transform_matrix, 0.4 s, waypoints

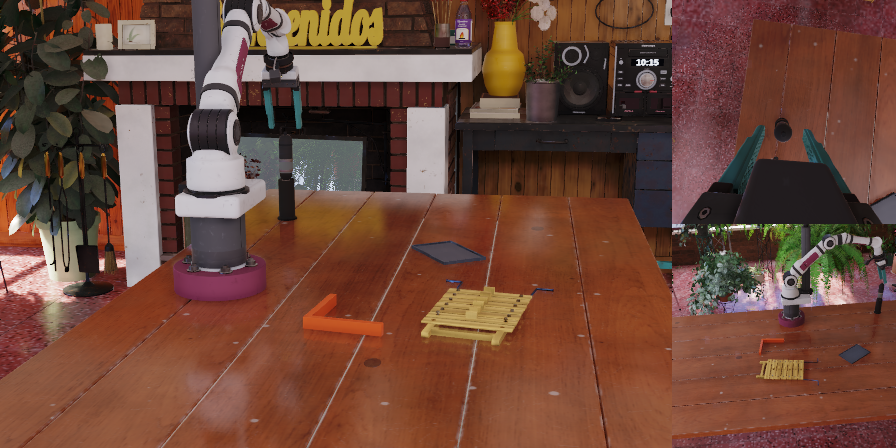R -21 578 234, -1 31 -95, 100 4 0, 55. Camera 556 -1611 514, -20 95 -23, 98 20 -1
matrix: -0.034 0.999 -0.010 -0.021 0.951 0.035 0.307 0.578 0.307 0.000 -0.952 0.234; gripper: 0.055

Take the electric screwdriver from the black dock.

matrix: -0.032 0.999 -0.009 -0.020 0.951 0.033 0.308 0.578 0.308 0.001 -0.951 0.147
